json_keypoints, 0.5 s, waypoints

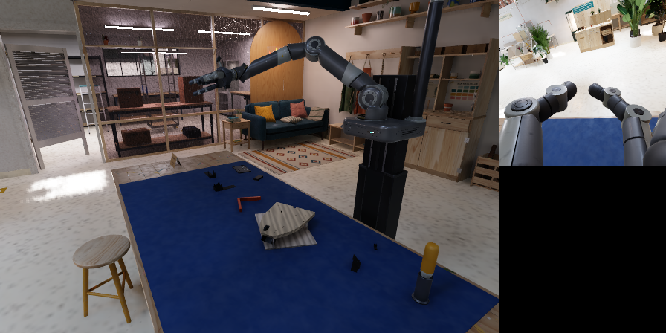R 769 -443 649, 97 23 -11, 19 -92 -33, 16, tips 0 -21 176, 30 125 157, 0 19 178, -30 125 157. Base. Camera 1268 894 690, -46 -82 -33, -87 50 -2
{"arm": {"points": [653.3, -470.9, 662.6, 765.8, -426.1, 655.1, 772.5, -459.5, 643.0], "thumb": [0.0, -20.9, 175.6], "index": [30.3, 124.6, 157.1], "middle": [0.0, 18.6, 178.0], "ring": [-30.3, 124.6, 157.1]}, "base": [0.0, 0.0, 0.000]}

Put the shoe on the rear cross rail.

{"arm": {"points": [757.1, -330.7, 603.1, 856.3, -262.3, 587.9, 872.9, -294.8, 595.1], "thumb": [0.0, -21.2, 176.2], "index": [30.3, 125.0, 156.7], "middle": [0.0, 19.6, 178.5], "ring": [-30.3, 125.0, 156.7]}, "base": [0.2, 0.0, 0.000]}
